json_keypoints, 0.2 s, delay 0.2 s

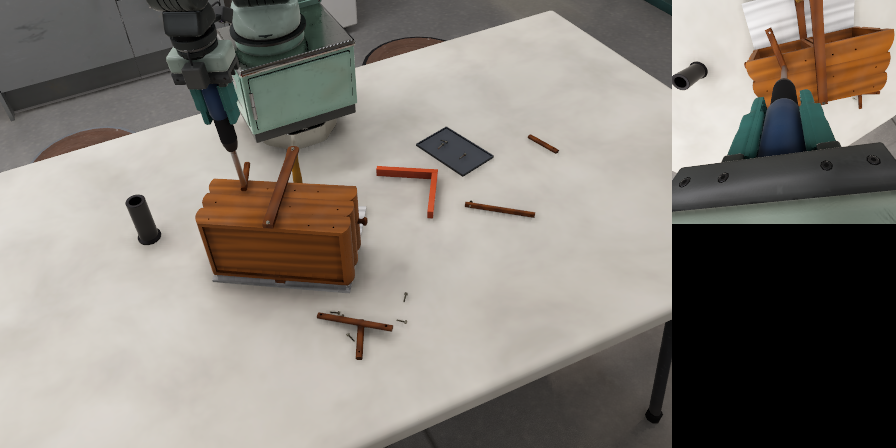R 337 -217 317, 3 7 -100, 55 83 8, 34. Camera 1240 -337 920, -67 22 -70, 39 92 -8
{"arm": {"points": [333.2, -225.4, 436.6, 321.9, -239.1, 314.9, 351.4, -194.0, 319.1]}}

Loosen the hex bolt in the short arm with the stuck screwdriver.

{"arm": {"points": [337.4, -228.5, 427.3, 330.4, -224.8, 307.2, 341.6, -207.8, 308.8]}}
